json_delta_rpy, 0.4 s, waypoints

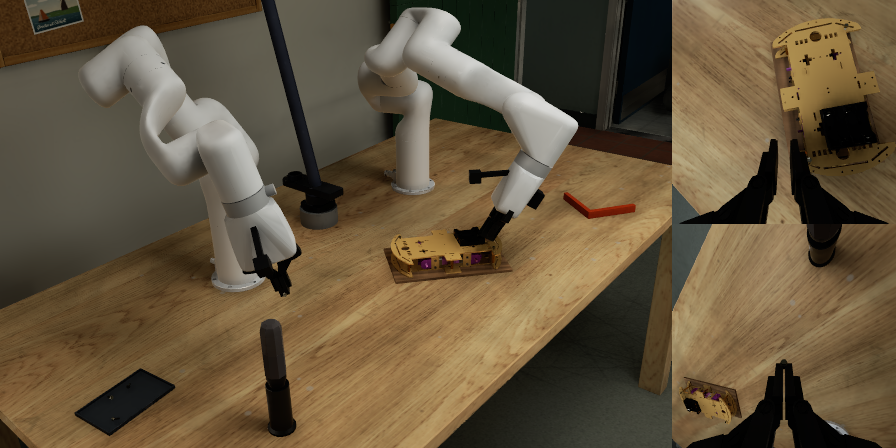R 401 -493 194, 19 19 -96, -64 -72 -27, 2. L 503 34 117, -34 -37 -86, -63 77 -7, 13. Camera 1227 -1187 815, -63 64 -44, 73 68 -6

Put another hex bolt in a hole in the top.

{"right": {"position": {"x": 42.7, "y": 102.4, "z": 20.3}, "rotation": {"roll": -8.1, "pitch": -8.1, "yaw": 24.6}, "grip": 0.00}, "left": {"position": {"x": 11.6, "y": -17.9, "z": 13.4}, "rotation": {"roll": -10.6, "pitch": 7.1, "yaw": -1.9}}}
